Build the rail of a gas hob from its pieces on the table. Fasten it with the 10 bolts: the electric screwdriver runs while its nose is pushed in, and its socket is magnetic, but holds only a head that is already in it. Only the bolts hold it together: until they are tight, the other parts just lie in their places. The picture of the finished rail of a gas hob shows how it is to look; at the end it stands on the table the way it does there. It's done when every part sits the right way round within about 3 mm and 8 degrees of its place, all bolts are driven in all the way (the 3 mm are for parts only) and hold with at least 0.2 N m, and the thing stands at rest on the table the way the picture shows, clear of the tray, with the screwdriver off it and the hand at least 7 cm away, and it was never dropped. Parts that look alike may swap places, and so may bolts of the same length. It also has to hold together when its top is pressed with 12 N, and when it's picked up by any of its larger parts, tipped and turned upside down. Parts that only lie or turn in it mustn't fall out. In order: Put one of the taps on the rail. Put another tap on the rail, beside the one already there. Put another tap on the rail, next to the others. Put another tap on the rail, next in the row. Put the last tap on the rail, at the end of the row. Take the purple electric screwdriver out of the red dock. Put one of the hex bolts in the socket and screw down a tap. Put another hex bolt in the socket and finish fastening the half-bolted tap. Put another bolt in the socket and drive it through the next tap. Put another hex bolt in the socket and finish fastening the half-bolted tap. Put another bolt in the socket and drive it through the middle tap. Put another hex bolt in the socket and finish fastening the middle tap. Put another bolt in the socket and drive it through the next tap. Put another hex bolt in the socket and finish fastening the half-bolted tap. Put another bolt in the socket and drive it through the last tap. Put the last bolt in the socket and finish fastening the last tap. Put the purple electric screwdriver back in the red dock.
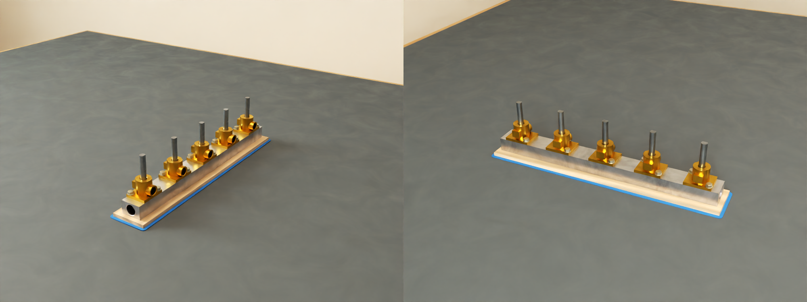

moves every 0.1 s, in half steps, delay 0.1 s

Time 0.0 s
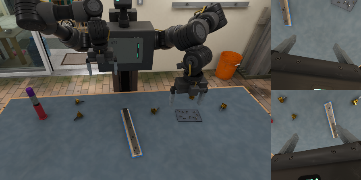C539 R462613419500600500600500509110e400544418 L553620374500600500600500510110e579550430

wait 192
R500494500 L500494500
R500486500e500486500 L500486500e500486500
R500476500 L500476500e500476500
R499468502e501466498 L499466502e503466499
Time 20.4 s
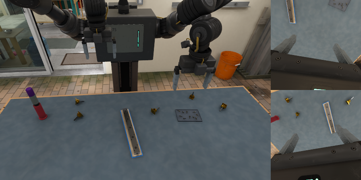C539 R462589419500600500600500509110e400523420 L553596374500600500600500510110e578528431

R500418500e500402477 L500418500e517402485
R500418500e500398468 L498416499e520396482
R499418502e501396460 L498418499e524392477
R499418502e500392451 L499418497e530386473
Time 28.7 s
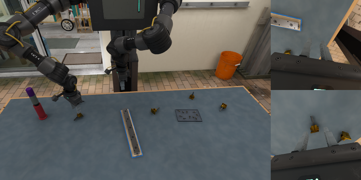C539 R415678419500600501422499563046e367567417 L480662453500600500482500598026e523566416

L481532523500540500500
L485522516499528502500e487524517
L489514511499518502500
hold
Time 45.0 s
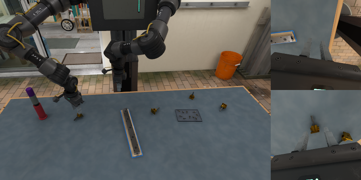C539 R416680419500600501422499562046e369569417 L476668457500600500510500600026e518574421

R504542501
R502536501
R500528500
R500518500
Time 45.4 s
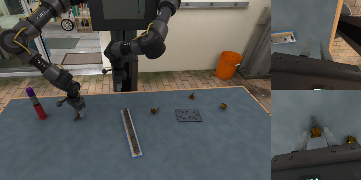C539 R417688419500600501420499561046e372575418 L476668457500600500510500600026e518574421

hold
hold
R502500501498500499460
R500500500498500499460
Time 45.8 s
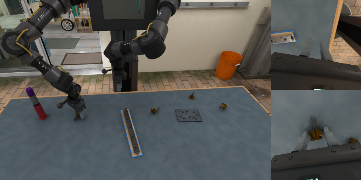C539 R417691419500600501420499561046e372576418 L476668457500600500510500600026e518574421

R500500500500500500460
R500500500500500500460
hold
hold
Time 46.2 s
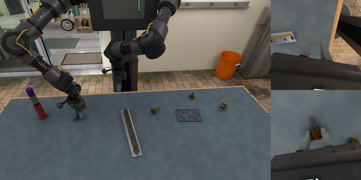C539 R417691419500600500420500561030e372576418 L476668457500600500510500600026e518574421

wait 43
R500488500 L505492493499494502500
R500472500 L509482482500484506500
R510446497501492498500 L517466462500470511500
R524426494501480492500 L524454443502456518500
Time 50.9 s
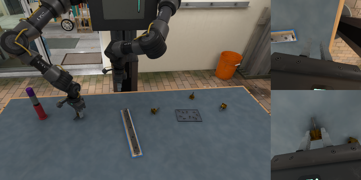C539 R417688419500600500421500561030e371575418 L477666456498600499505501600026e520573420

R546422486500464483500e484446485 L529440430502444522500
R565434480497448473500 L533432425506438524500
R578444476495436468500 L534428423510436525500
R578448476492434465500 L533428420511436526500
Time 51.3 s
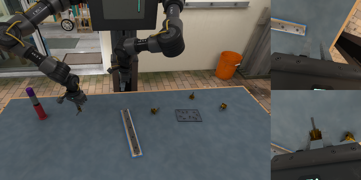C539 R427674416513599501408512536030e368565416 L483654441483599498466496594026e547565412

R579446473488434465500e494472493 L534430419513436527500
R578446475484436464500 L533430420515438527500
R578446476480438464500 L534428419520438527500
R578446476476440463500 L533428420522440528500
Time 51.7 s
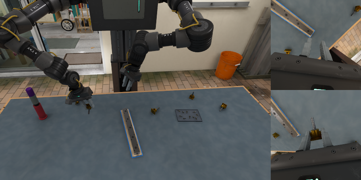C539 R442663411535593504407535491030e368560414 L489640426467594497432478570026e573558414

R578446476471440463500e503486493 L532426418525440529500
R576446476469442462500 L533428420528442528500
R576444476467444464500 L532430422529444526500
R577442474463446462500 L530432428527450525500
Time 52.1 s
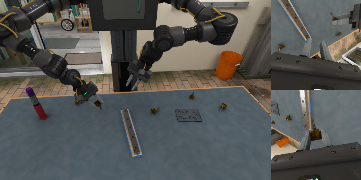C539 R455654407553585505426549454030e368558413 L495627412453588496417458537026e588555418

R576444476461448463500 L526442437526458523500
R574446475457452462500 L522452448523466519500
R577444474455454461500 L517464462518474514500
R575444473452458462500e524504488 L511474472512482509500
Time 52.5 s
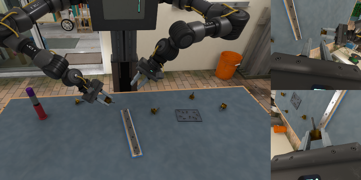C539 R471643402571570507462547420030e371558411 L501615399441581495419441503026e599552423

R571444476452462462500 L506486485507490505500
R565448476452466464500 L502494494
R558456482457472468500
R547462484464480476500
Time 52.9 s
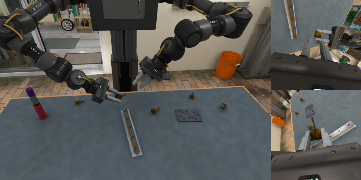C539 R485632397585553508496523403030e376560409 L502612395438578494422438492026e601551425

R534474490473486481500
R524480492482490486500
R514488497490494492500
R507492498495498496500
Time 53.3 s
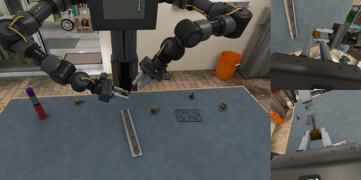C539 R493627395590542509509502400030e380562408 L502612395438578494422438492026e601551425

L500500500
hold
hold
hold
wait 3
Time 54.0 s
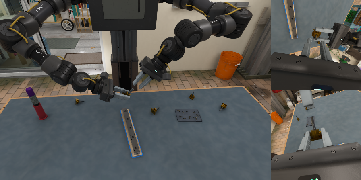C539 R493626394591541509510500400030e380562408 L502612395438578494422438492026e601551425

hold
hold
hold
hold
R500500500
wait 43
L496504500499500502500
L487512499
L481520499
L475526497
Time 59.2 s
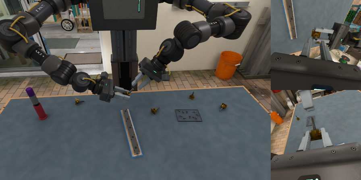C539 R494626394591541509510500400030e380562408 L501613395437578494423437493026e600552425

L475528497
L475528499
L479526498
L483520500
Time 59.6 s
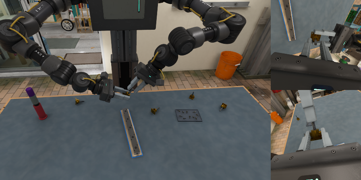C539 R493626394591541509510500400030e380562408 L496619394438578494422437492026e596556423

L489512500499500502474
hold
L500502500
hold
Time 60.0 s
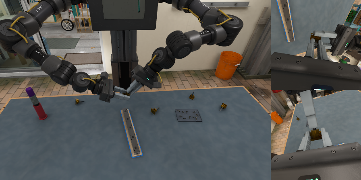C539 R493626394591541509510500400030e380562408 L494621394437577494423437493007e594559422

hold
hold
R500500500500500500516
hold
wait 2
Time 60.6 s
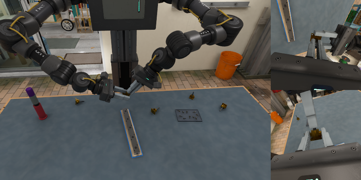C539 R493626394591541509510500400039e380562408 L494621394437577494423437493007e594559422

hold
hold
R494496500 L508502501
R483492500 L520510503501502498500
R465484497 L525526507494512493500
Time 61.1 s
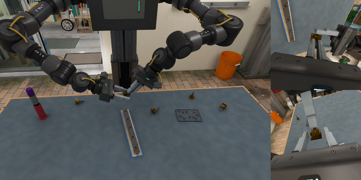C539 R493625394591541509510500400046e380562408 L495622394437577494423437493007e594559423

R446476496 L518546514483526483500
R434472494 L503560520473540475500e464494477
R427472493e446464522 L491566524469548469500
R432478493 L486566525470554467500
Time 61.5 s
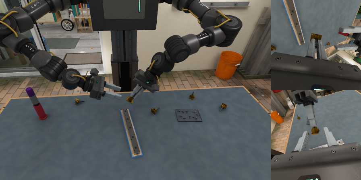C539 R480620393591541509510500400046e369556412 L497633398448585496416450521007e590558420

R442482495 L488568525472558466500
R458488497 L490568526477558465500
R471490497 L490568526479560466500
R481494499 L488566525483560468500
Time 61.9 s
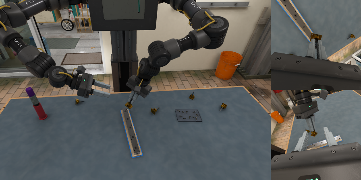C539 R472618392591541509510500400046e363553415 L495645402466594498422473556007e578559415

L486566525486562469500
L486566525489560468500
L489564524493558469500
L492560521495552474500
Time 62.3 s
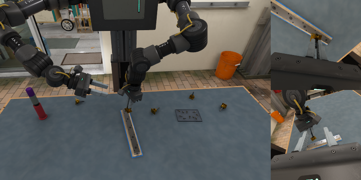C539 R470617392591541509510500400046e362552416 L492658407486599499448494585007e559560411

L495558518497542480500
L495556513499530485500
L496554509501518492500
L499546504500510496500
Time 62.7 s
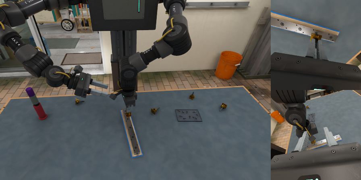C539 R470617392591541509510500400046e362552416 L491670410499600500472500596007e543565412

L500534500
L500520500
L500510500
hold
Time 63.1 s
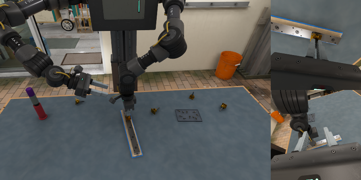C539 R470617392591541509510500400046e362552416 L491676410501600500475501597007e539570414

hold
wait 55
L499506502
L500510504
L500510504
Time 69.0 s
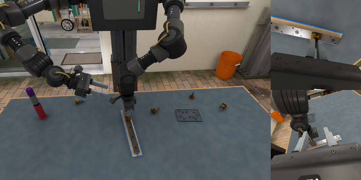C539 R470617392591541509510500400046e362552416 L491677410501600500475501597007e539570415

L499506502
L500506500
L500508500
hold
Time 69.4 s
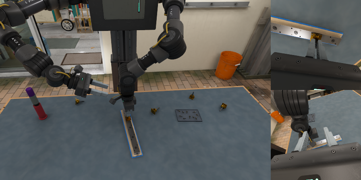C539 R470617392591541509510500400046e362552416 L491678411500600500475501597007e539571415

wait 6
L497504497
L496502494
L495502492500500500500
L499504491
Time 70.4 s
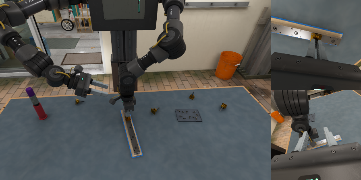C539 R470617392591541509510500400046e362552416 L491678410500600500475500597007e538571415

L501502496
L501500498
L500502504
L499502508500502500500
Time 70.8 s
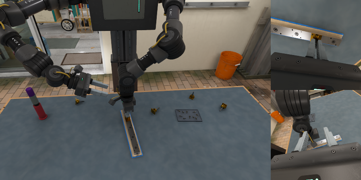C539 R470617392591541509510500400046e362552416 L490678410500600500475500597007e538571415

L496502505
L493500502502500501500
L500500500502498501500
L504500500
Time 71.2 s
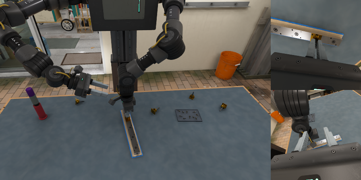C539 R470617392591541509510500400046e362552416 L490678410501600500476500597007e537571415

L501500496
L498500495
L499500502498502499500e500508504
L502500507498504499500
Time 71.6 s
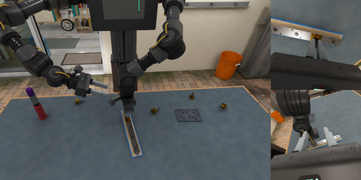C539 R470617392591541509510500400046e362552416 L490678410500600501475499597007e538571415

L504502501500502500500
L503502497502498501500
L497500501
L494500504498496499500
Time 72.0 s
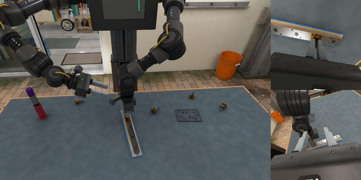C539 R470617392591541509510500400046e362552416 L490678410500600500476500597007e539572415

L497502503501498498500
L499502502502502501500
hold
hold
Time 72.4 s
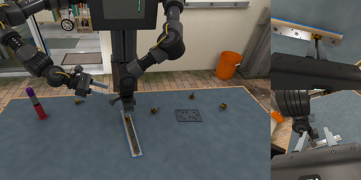C539 R470617392591541509510500400046e362552416 L490678410501600500475500597007e538572416

hold
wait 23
L499502502500500500519
hold
hold
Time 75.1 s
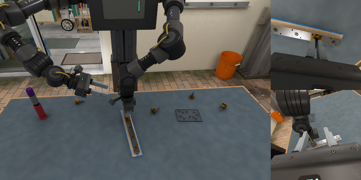C539 R470617392591541509510500400046e362552416 L490678410500600500476500597007e539572416

hold
L500498500
R493508508499500504500 L500486500
R482518519496500509500 L500472500
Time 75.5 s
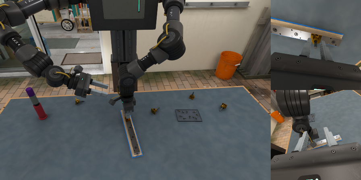C539 R470617392591541509510500400046e362552416 L490678410500600500476500597026e539572415

R464536533495498519500 L500456500
R450550547492496527500 L500448500
R437562557491496533500 L500452500
R432570564491496535500 L502464501
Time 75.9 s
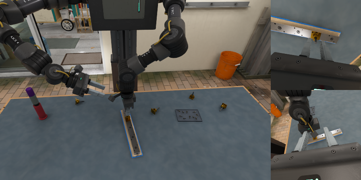C539 R462625399584553508511497401046e357549419 L490670410500600500476500597026e541566413

R430570565490494537500e474502524 L502482501
R428572569490494537500
R427570566492494538500e477516527
R427570566492492538500
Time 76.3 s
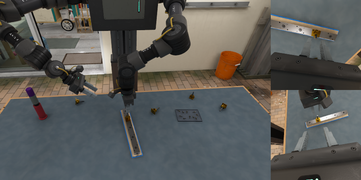C539 R450637410570571507515494401046e353550423 L490666410500600500476500597026e542565412

R427572568491492539500e486524520
R427572568492492538500e487532523
R425570567494492538500
R426566564494492538500 L500498500
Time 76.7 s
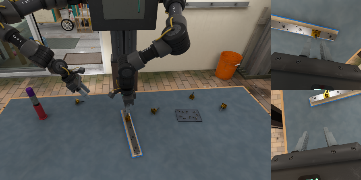C539 R435652424550586505522493403046e350554428 L490667410500600500476500597026e542565412

R425568566493492540500e501540513
R425568566494492538500
R428564564495492536500
R434558560495492535500e512546509
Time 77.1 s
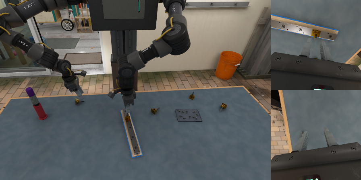C539 R420665436526596503529495404046e350562431 L490666410500600500476500597026e542564412

R444548551496494528500e507546516
R452540541497494525500
R464530531497496518500
R478520519499498513500
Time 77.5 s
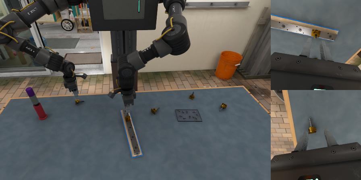C539 R409675447506600501534499406046e351570433 L490666410500600500476500597026e542565412

R487512512499500508500
hold
hold
hold
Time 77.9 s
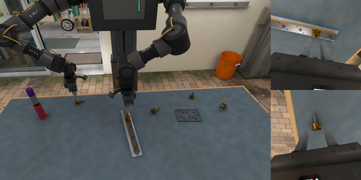C539 R405678449500600500535500406046e353573433 L490666410500600500476500597026e542564412

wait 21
R500504500
R501514498500502500500
R501526498500504500500
R501538498
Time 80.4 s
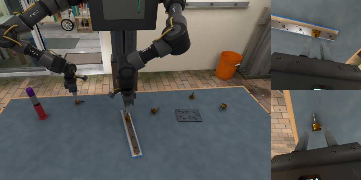C539 R405680449500600500534500406046e353574434 L490666410500600500476500597026e542564412

R501542496500502500500
R501542498
R501536498500502500500
R501528503
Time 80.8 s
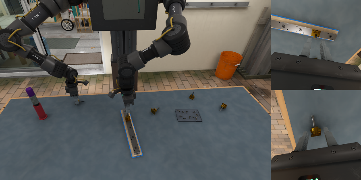C539 R405688449500600500533500405046e355579434 L490666410500600500476500597026e542564412

R502518501
hold
hold
hold
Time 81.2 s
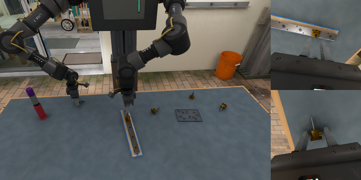C539 R406691449500600500532500405046e356580435 L490666410500600500476500597026e542564412

R500500500500500500460
R500500500500500500460
R500500500500500500460
R499500502500500500470
hold
